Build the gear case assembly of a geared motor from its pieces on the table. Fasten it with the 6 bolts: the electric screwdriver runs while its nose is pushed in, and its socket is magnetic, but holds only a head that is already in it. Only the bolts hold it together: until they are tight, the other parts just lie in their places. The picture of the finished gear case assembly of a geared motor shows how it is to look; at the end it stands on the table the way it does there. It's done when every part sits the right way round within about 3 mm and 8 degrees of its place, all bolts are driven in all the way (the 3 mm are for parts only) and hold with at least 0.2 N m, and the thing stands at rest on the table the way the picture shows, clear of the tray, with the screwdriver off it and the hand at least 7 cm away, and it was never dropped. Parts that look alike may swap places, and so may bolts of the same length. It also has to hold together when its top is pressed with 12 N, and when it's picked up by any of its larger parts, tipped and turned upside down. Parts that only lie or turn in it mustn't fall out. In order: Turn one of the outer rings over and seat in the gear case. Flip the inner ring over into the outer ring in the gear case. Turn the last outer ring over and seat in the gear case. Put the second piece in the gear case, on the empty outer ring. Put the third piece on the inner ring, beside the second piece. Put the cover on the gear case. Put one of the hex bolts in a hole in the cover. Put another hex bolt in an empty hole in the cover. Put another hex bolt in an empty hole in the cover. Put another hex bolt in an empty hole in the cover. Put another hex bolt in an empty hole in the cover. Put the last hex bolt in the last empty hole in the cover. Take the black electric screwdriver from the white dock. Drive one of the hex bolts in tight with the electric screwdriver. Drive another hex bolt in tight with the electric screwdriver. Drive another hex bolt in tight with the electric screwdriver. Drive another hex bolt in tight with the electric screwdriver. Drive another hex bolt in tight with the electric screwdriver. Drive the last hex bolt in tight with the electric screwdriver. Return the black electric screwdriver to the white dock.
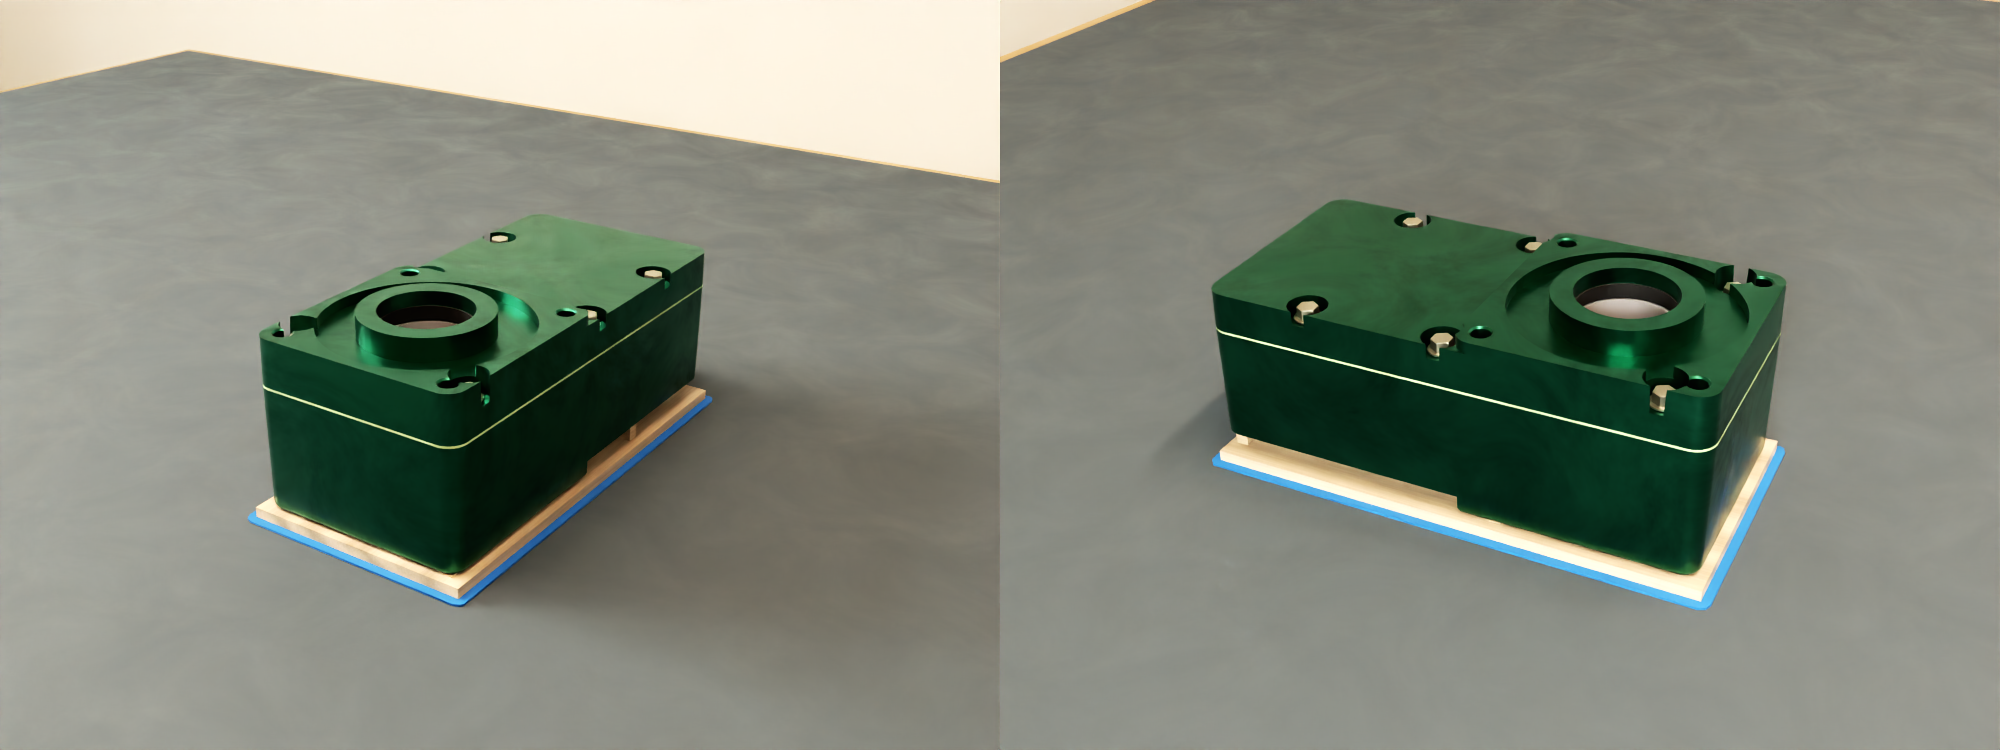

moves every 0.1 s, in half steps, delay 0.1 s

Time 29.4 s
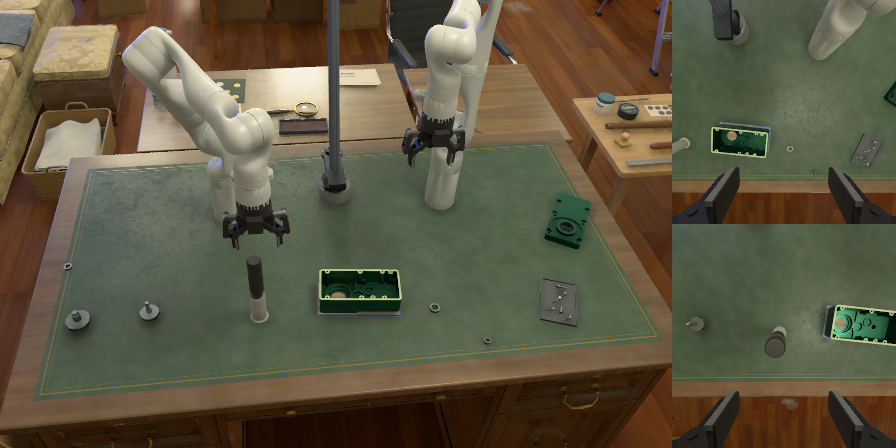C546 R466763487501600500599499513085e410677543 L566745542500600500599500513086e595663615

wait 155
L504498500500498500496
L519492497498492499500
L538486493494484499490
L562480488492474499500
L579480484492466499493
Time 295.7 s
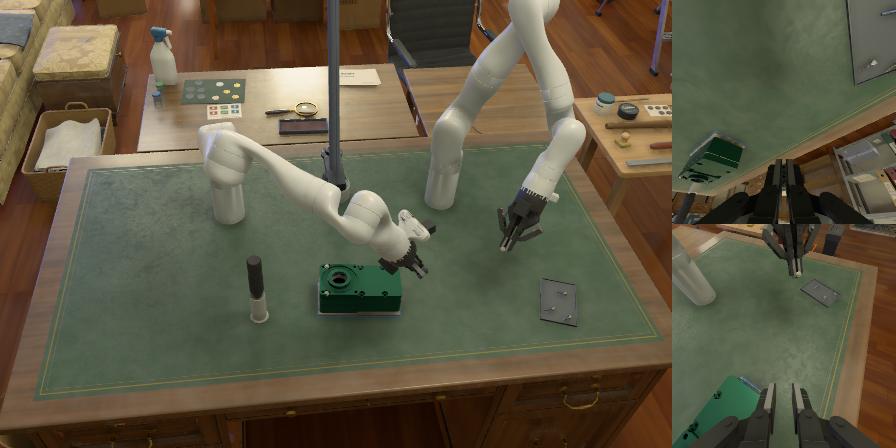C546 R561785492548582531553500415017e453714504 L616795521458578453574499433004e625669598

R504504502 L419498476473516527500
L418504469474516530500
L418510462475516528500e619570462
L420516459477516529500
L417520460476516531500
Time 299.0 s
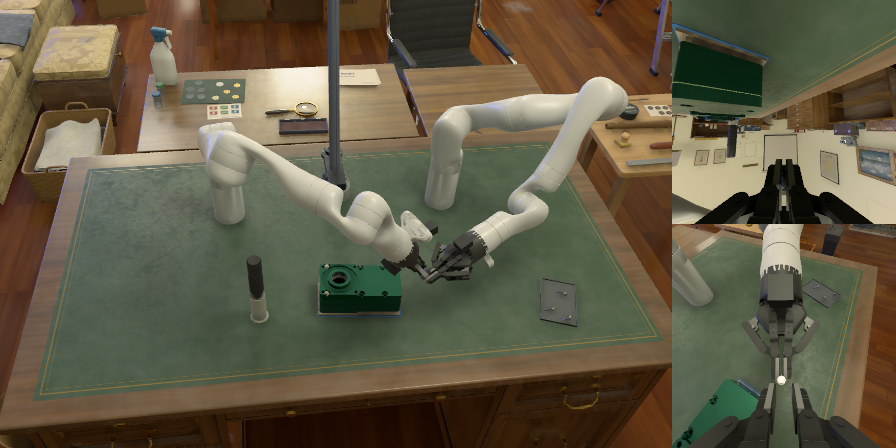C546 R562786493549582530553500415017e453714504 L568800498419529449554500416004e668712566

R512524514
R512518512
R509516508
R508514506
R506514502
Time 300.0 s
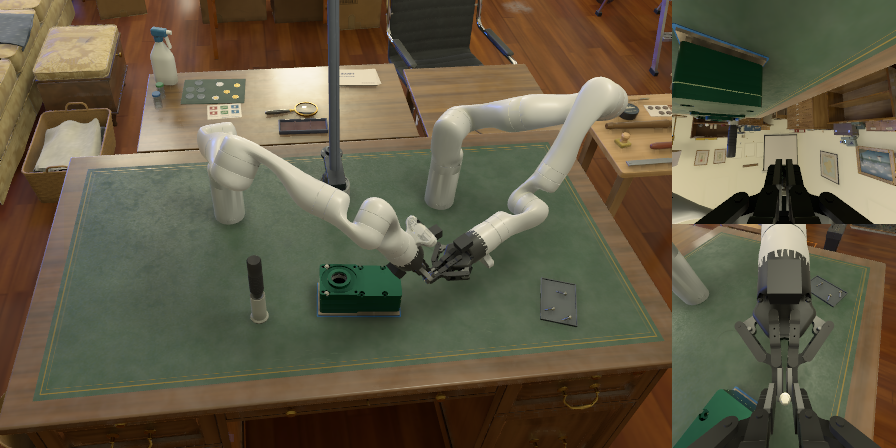C546 R566793496549582530553500415017e456716503 L568800498419529449554500416004e668712566

hold
hold
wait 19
L501500498500500500514
L501500498500500500504
R492496499 L509502504
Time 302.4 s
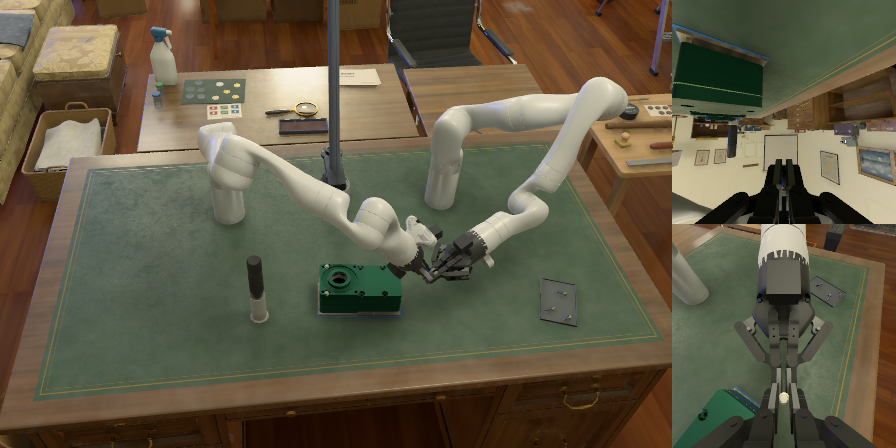C546 R566793497548582531553500415011e456716503 L569800498419529449554500416016e668711566

R482482492 L523506517
R464480498498504499500 L538508527
R450492520500510500500 L545510537
R439510541500516500500 L546512544502504496500
R430514546499518497500 L539512550507512490500e474452524
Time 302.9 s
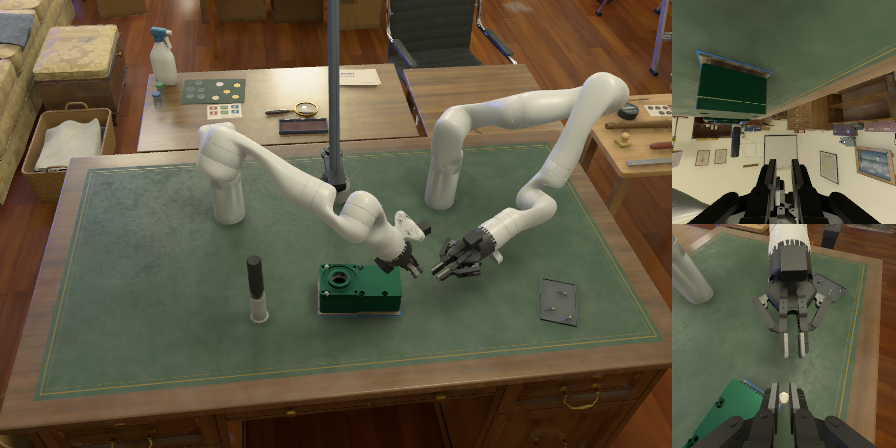C546 R556792500550582527548500412011e445708506 L578802506419530449553500415011e672710574

R424518550501518498500 L534512558510518482500
R420524555500520500500 L541514572512522477500e424414504
R419526561500522500500 L550516585514526473500
R419526561500524500500 L555514589513528471500
R426526555500522500500 L560518589511528470500
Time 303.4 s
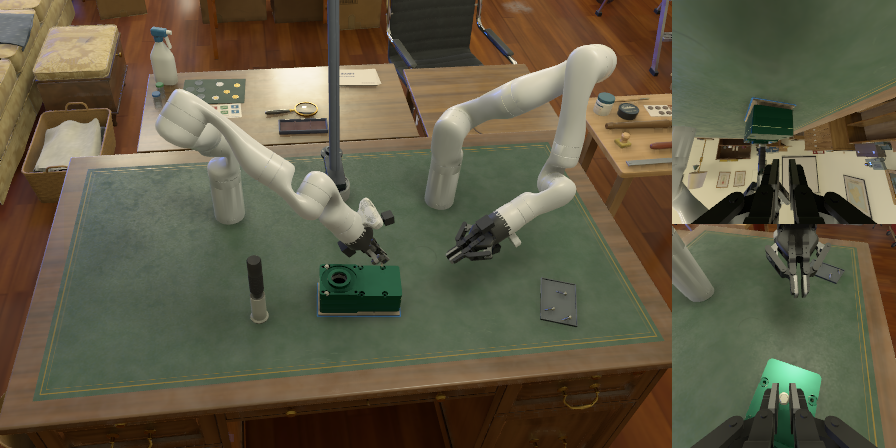C546 R537797513555582518532500405011e429696514 L588805523419548466539500408010e659695577

R448530545502514501500 L561518585511528470500
R468538530 L563516582509528469500
R486536513 L566514574509530469500
R493530506 L569514562507530468500
R500516504 L570516545505528467500
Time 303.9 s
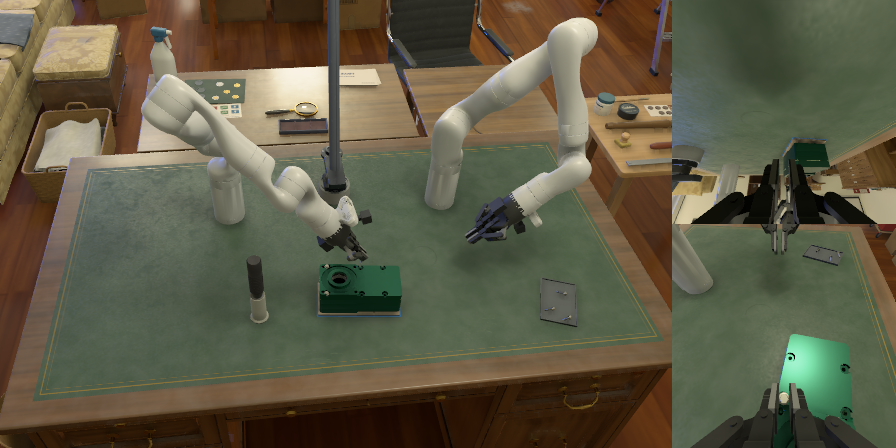C546 R527806521556582514524500403011e422692519 L607810545432572490514499401010e644681583

R499506502 L573518527504528467500
L578518512503528468500
L585516495501528468500
L585512480499528467500
L583510464497528466500
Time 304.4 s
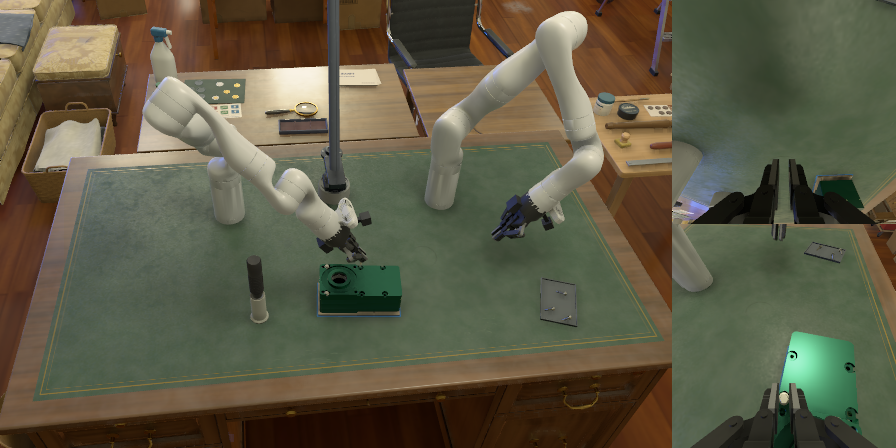C546 R527807521556582514524500403011e422692519 L627813548454589504491499400010e637678580

L584512451495528467500
L586514441494528469500
L587514431494528469500
L586512426492526468500
L584512427489524471500
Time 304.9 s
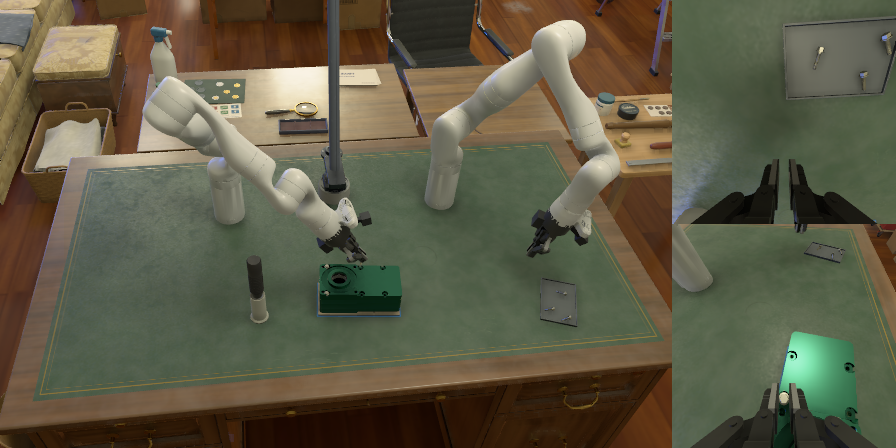C546 R527807521556582514524500403011e422692519 L648816535478597507469500405010e635680574

L576512435488524473500e503512477
L560512447489522476500
L544514458490518478500
L535526469495512487500
L526536476
